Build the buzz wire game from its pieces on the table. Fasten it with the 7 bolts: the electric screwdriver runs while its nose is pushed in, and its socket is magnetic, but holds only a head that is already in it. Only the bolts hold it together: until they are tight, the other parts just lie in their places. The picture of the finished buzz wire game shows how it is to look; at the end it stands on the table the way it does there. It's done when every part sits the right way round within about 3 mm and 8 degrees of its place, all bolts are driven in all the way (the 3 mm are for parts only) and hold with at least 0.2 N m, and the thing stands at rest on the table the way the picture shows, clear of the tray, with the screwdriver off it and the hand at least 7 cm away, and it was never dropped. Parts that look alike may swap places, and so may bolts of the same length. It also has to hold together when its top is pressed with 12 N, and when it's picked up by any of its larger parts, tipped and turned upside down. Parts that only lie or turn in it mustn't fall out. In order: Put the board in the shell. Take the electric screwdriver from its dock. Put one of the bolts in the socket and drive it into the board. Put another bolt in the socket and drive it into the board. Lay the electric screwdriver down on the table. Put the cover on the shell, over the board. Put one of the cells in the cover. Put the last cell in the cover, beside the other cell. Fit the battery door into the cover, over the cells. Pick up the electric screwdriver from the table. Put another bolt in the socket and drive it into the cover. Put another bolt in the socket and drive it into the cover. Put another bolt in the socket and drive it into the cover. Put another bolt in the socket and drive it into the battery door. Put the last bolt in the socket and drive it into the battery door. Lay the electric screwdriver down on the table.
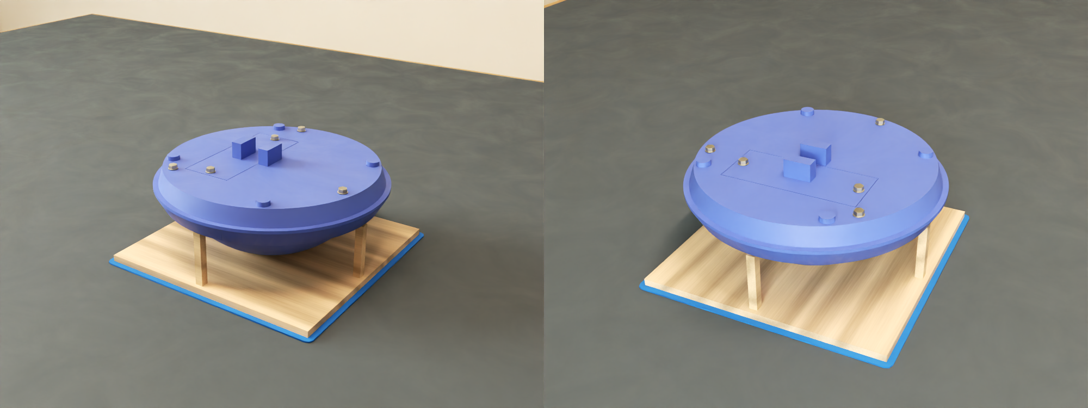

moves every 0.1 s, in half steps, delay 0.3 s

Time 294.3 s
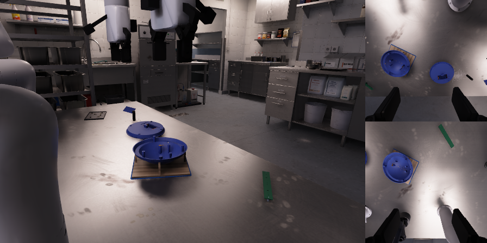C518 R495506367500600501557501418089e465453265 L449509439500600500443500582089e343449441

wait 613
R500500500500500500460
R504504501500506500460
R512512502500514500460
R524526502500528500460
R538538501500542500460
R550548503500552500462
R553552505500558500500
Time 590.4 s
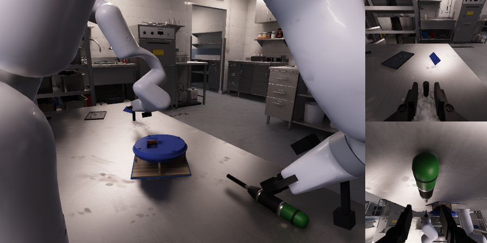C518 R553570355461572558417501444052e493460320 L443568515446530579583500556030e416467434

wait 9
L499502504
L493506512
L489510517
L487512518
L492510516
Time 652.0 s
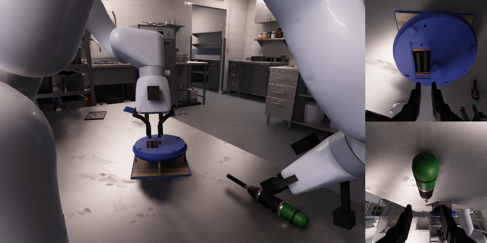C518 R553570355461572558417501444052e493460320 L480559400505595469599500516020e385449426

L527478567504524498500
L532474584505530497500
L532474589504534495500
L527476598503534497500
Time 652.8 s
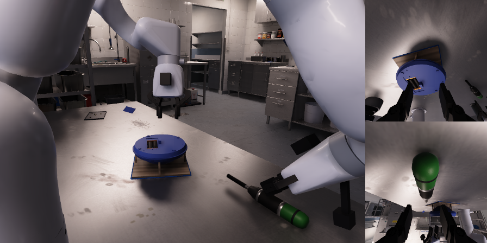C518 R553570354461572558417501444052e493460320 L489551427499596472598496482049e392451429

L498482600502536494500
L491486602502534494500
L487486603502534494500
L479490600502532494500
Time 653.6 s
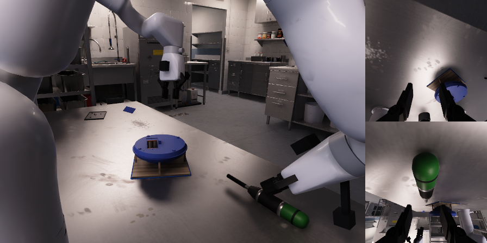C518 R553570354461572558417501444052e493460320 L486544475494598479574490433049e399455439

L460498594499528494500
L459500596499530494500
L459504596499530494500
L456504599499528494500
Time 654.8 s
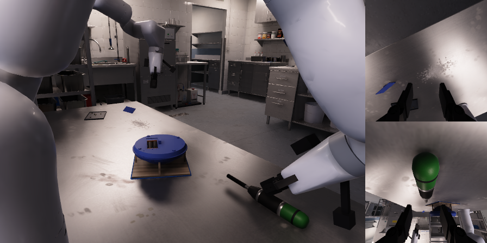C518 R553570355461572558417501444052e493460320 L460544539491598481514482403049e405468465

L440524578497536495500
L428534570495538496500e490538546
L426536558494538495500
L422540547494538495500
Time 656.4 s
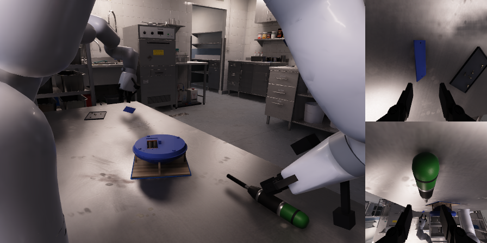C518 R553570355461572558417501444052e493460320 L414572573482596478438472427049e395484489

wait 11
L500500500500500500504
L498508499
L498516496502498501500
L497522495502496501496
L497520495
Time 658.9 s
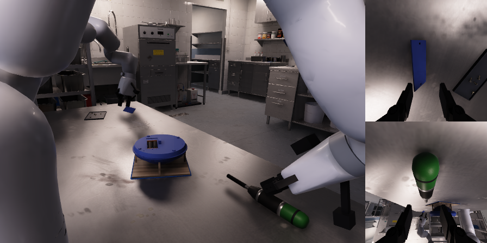C518 R553570355461572558417501444052e493460320 L413578572482596479439472426050e396483488

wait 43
L500500500500500500460
L500500500500500500460
L500500500500500500460
L500500500500500500460
L500500500500500500460
hold
hold
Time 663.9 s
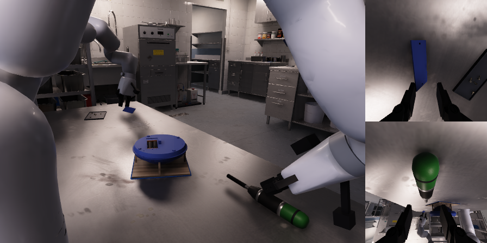C518 R553570355461572558417501444052e493460320 L413578572482596479439472426035e396483488

hold
hold
hold
R500500500500500500476
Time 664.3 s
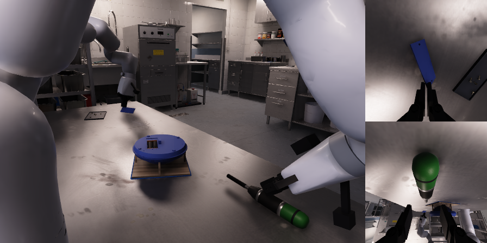C518 R553570355461572558417501444052e493460320 L413578572482596479439472426000e396483488

R496496505498508499500 L500488500
R492492509495516496500 L501474498
R488488514491524495500 L509460492501492498500
R484488516488532495500 L516460477503484497500e505466473
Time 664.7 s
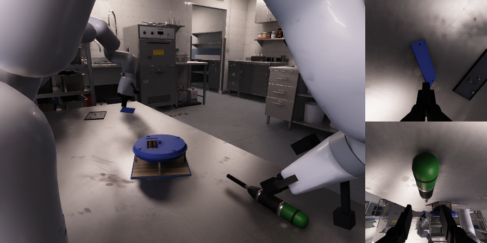C518 R553570355462572558417501444052e493460320 L412578572482596478439472426000e396483488

R505504494504488501500 L493516505499506502500
L487534518
L485530503
R502496507
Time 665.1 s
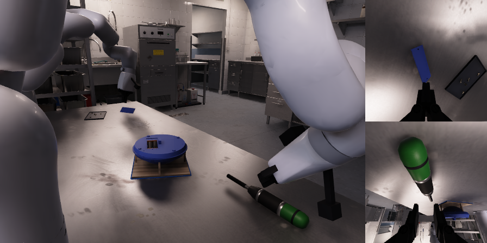C518 R550567358473576559409501458028e484454317 L415570569485597479443474422000e396479485

L502496501
hold
hold
hold
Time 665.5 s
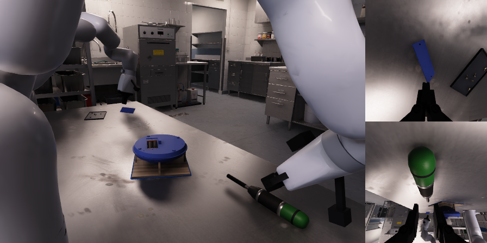C518 R552569355466574559414501449028e489457319 L413574572482596479439472426000e396482487

hold
hold
hold
hold
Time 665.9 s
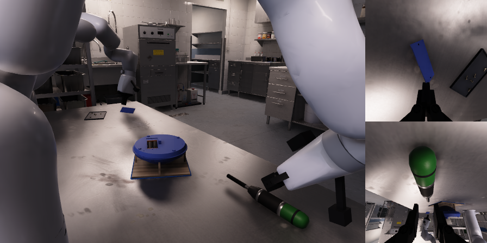C518 R552569355466573559414501448028e489458319 L413575572482596479439472426000e396482487

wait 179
L500500500500500500519
L499498502500496500500
L499492504497488503500
L499484510492478506500
L500476516488468508500
L495482512486464507500
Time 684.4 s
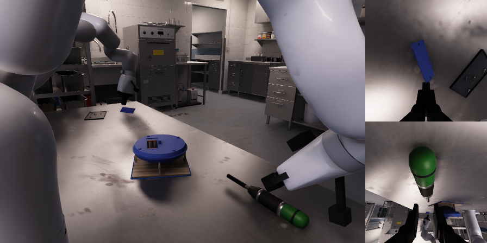C518 R552569355466573559414501448028e489458319 L413575572482596478441471424001e396483487

L496498502488468505500
L497512495489478504500
L496518492
L497512495
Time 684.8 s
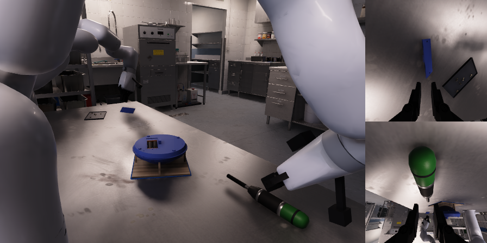C518 R552569355466573559414501448028e489458319 L412571574484592465464462415019e393496496

L501506496500500500500
hold
hold
hold
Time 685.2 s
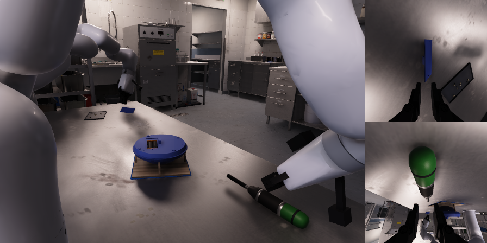C518 R552569355466573559414501448028e489458319 L412574573485591462468459414019e393498497

R500500500
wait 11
L500506497
L498516493
L496522492
L496522492
L496518492
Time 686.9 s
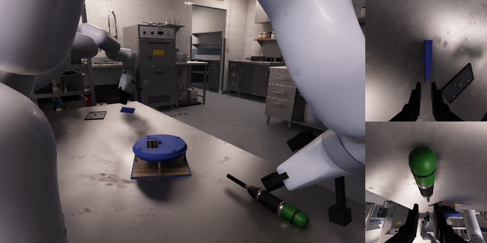C518 R552569355466573559414501448028e489458319 L412575572485591462468459414019e393497496

L498516493
L500510497
hold
hold
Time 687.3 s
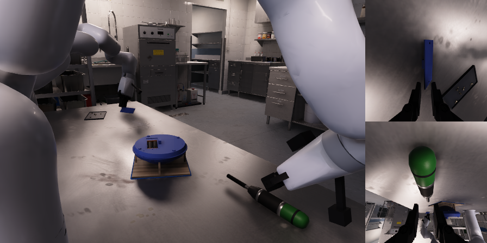C518 R552569355466573559414501448028e489458319 L411579570485591462468459415019e394495495

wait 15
L500500500500500500481
hold
hold
hold
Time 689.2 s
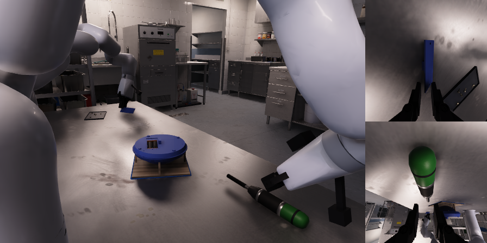C518 R552569355466573559414501448028e489458319 L411580570485591462468459414019e394495495

hold
hold
hold
L500496500
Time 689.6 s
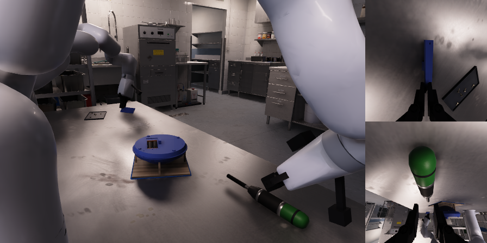C518 R552569355466573559414501448028e489458319 L411580570485591462468459414005e394495495

L500488500501500498500
L500476503
L500472503
L500470503
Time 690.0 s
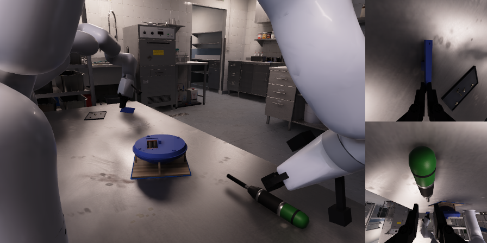C518 R552569355466573559414501448028e489458319 L411579570485591462468459415004e394495495

L500478500
hold
L500498500
hold
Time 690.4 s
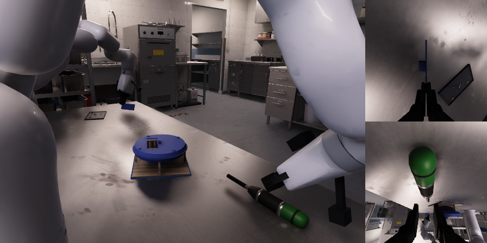C518 R552569355466573559414501448028e489458319 L411574571486592463467460414002e393492494

hold
L500500500
hold
hold
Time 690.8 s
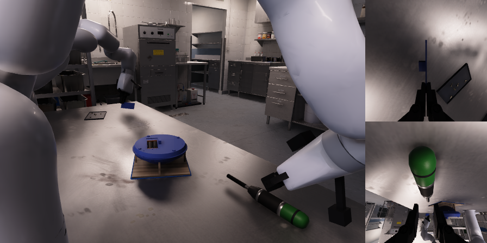C518 R552569355466573559414501448028e489458319 L411573570485592462468460414002e393492494

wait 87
R500500500500502500500
R495498503497508497500 L505494491501502498500
R489494507491514495500 L509484479503506500500
R486492514487522494500 L518470463507514498500
R483492517482528493500 L524462447509520495500
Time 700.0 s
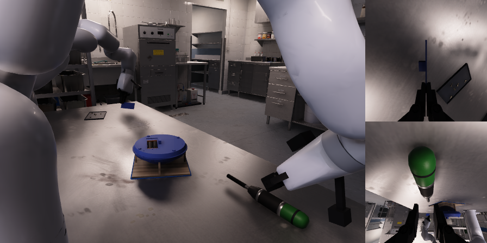C518 R552569356468574559413501451028e488457319 L411572569486592462467460415002e394491493

R479490519481530492500 L531452432512524495500
R480488517481532492500 L536448426512524495500
R480488517480532493500 L538452423514526493500
R480488517478532495500 L536456423512526492500
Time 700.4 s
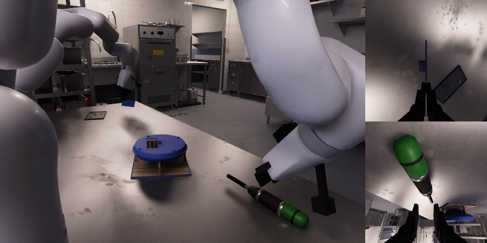C518 R549567359480581555406501465028e480452315 L415566561484594469457465417002e395479485

R480490517477532496500 L541462420511528491500
R480490517478530498500 L544466419511528491500
R479488519478530498500 L542470415512528489500
R479490516479532501500 L541472417512528489500
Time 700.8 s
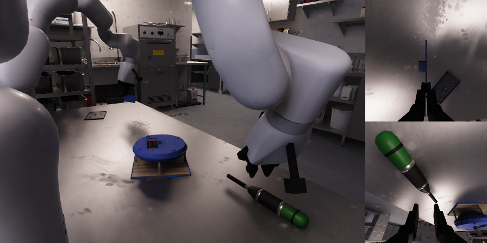C518 R544565362496589545401501489028e470448306 L424556544485597482439477424002e392460466

R476490519480532502500 L542478412510530488500
R479490516479532503500 L541484407509530486500
R479488516478532505500 L541486407509530486500
R482486516479532506500 L544488409507530485500
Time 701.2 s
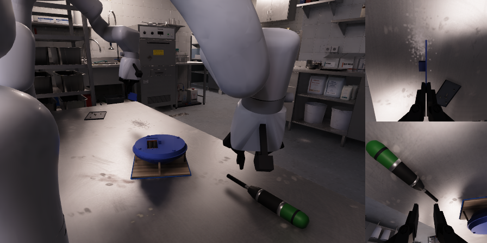C518 R539562366506596529401501516028e465446300 L434549523492599494420490441002e379449448

R480488515481532507500 L542494412507528485500
R477490518481530507500 L542496412507528482500
R479490516482530509500 L543500411506530484500
R479488516483532512500 L543500411503530484500
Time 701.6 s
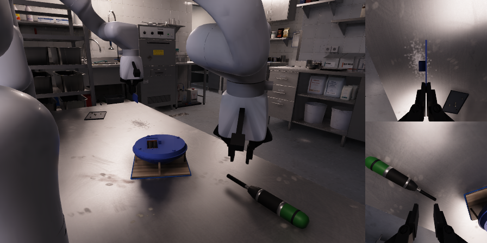C518 R535560369507599514407501536028e464446300 L442547506501600500410501457002e370446440

R476488516481532513500 L545498412503530484500
R476488516481530513500 L540496414501530483500
R476488516484530513500 L540496411501530483500
R477486518486532514500 L543496408500530482500
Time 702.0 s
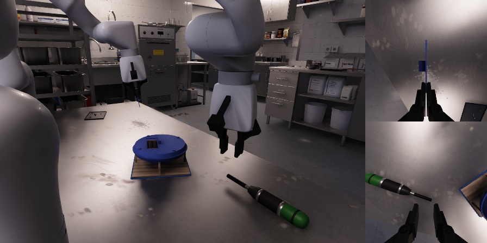C518 R530557373501600500418501557028e465447304 L452546486513599503403513479002e361446433

R477488518486530517500 L543500408500530482500
R473488519486530517500 L543502408500530482500
R475488518487532518500 L544500407497530482500
R476488519490530518500 L543498408496528483500
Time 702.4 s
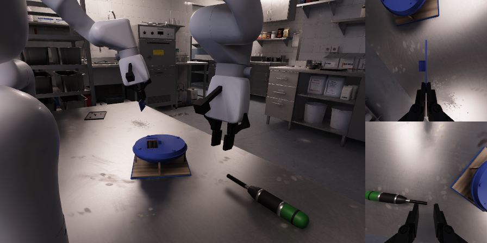C518 R525554377490599489433501575028e467448311 L461545466526597499404526502002e356446431

R479488516489532519500 L546496408496530483500
R477488518489532519500 L546496411496530483500
R477488518492532519500 L543498414493530484500
R475488518493530520500 L540500414493528484500
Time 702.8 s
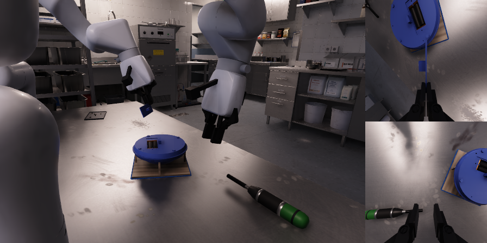C518 R519552381472595485455501589028e470450319 L472545443538592489412540525002e357446432

R477488518495530522500 L537502424493524486500
R477488518496532520500 L534500437495518491500
R479488519498532522500 L529500456497510495500
R478488520499530523500 L523500475498504496500
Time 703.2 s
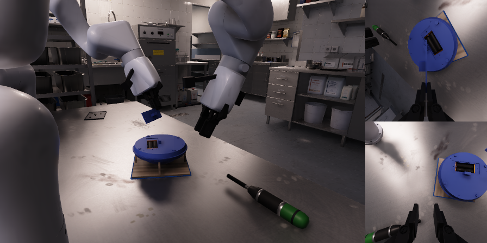C518 R514549385457589487474502597028e472452322 L480545426544587478422549539002e362446433

R477490518501532521500 L515500492
R478486520502532520500
R478488520501530521500
R478488520502532523500 L500500500
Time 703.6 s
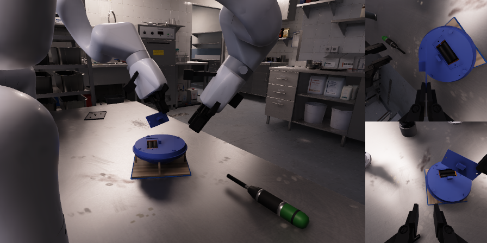C518 R509547389441581498498501600028e475453324 L486545418546585472427553543002e369446432

R479488519506532521500
R478486520507532519500
R478486520507532519500
R476488519507532519500
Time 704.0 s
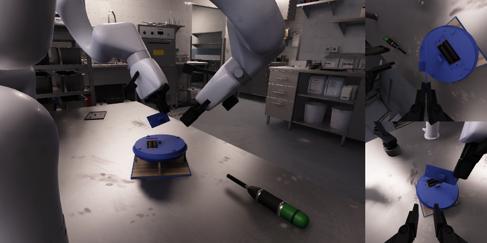C518 R503543394430569517524501597028e475453322 L486545418546584473427554543002e369446432

R471496525509528518500
R463506529508524515500
R462514523505514509500
R474514515
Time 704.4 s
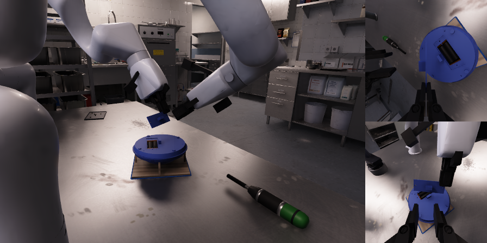C518 R499541398427559535544501590028e474451318 L486545418546584473427554543002e369446432

R485510508500502500500
hold
hold
hold
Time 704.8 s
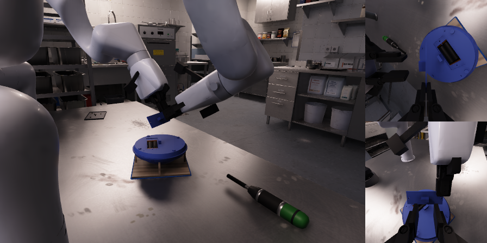C518 R493544403427554543551501586028e472450317 L486545418546584473427553543002e369446432

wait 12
R496502502
R486506507500498500500
R480510509
R480512509
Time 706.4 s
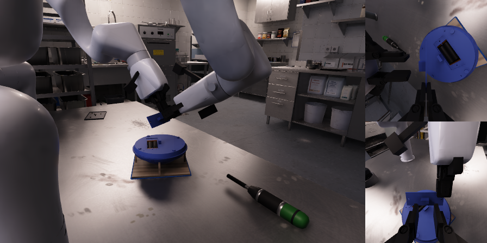C518 R492544403428554543552502586028e472450317 L486545418546584473427553543002e369446432

R484512507500500500500
R484512507
R491508505
hold
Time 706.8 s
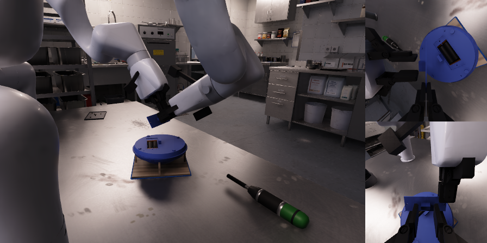C518 R488546405427554542551502586028e471451318 L486545418546584473427553543002e369446432

hold
R500500500500500500472
hold
hold
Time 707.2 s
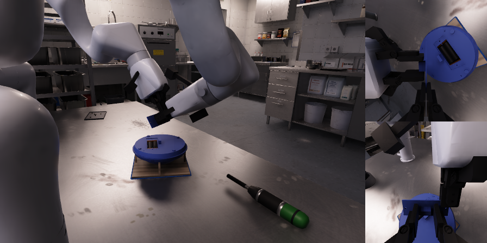C518 R486547406427554542551502586028e471451319 L486545418546584473427553543002e369446432

hold
hold
hold
hold
hold
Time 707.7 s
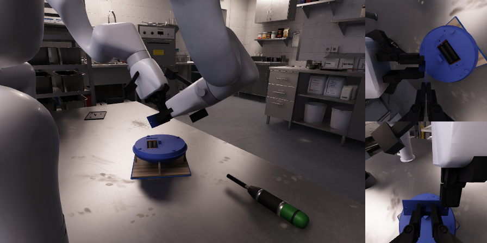C518 R486547406427554542551502586018e471451319 L486545418546584473427553543002e369446432

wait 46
L500500500500500500514
L500500500500500500512
hold
hold
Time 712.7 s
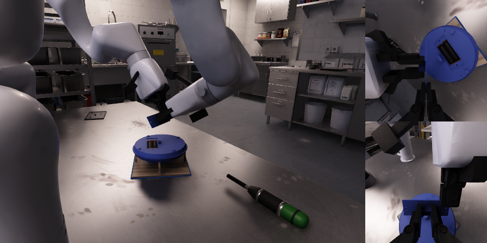C518 R486547406427554542551502586017e471451319 L486545418546584473427553543002e369446432

hold
L495490503
L489478507500500500492
L482466516502498501500
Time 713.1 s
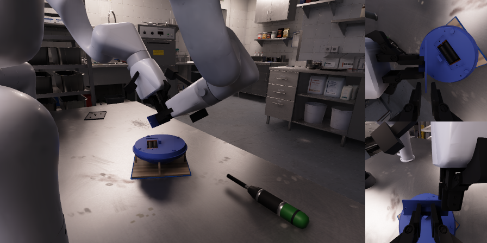C518 R486547406427554542551502586017e471451319 L486545418546585473427553543018e369446432

L471460523502492501500
R504498498498498499500 L468470536502478501500
R511492493498496496500 L460494548503462505500
R508496494493490486500 L454512558504448508500
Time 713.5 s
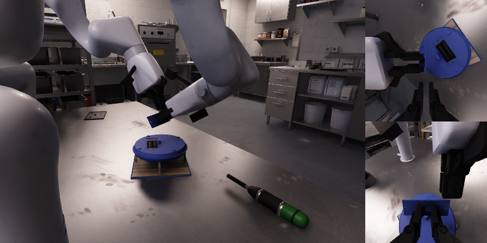C518 R486547406427554542551502586017e471451319 L483540421546585474426553542010e364446433

R494506498486480476500 L456516559505440507500
R480514502483470467500 L456520559504440508500
R480516502482468459500 L455518564502438507500
R485516503485468456500 L456516562502440507500
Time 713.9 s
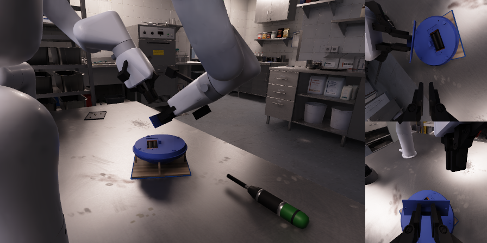C518 R488547405429560536546502589017e471450318 L474539431549587491415550518010e352446431

R481516505487466456500 L455518564502438510500
R481516505490466455500 L454516561499438510500
R482514506493466455500 L454518561498438509500
R481514507494466454500 L453520562498438509500
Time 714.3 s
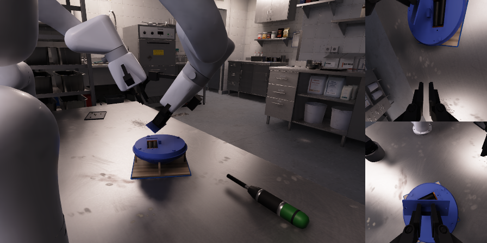C518 R483551405444582512524502597017e467450319 L465543445543589514413545479010e346449421

R482514506497468453500 L452520561498438509500
R482518506501472462500 L452516561498440509500e528506466
R486528504502478470500 L453516562496440507500
R492532501501486480500 L453516562495438506500
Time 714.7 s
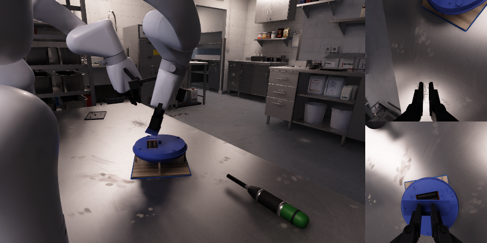C518 R479554406477597496497503600017e462449318 L453548461524592530433538436010e348451409

R494526501 L451518558495440506500
R498516499501498498500 L451518558495440506500
L454518558493440505500
L454518558493440505500
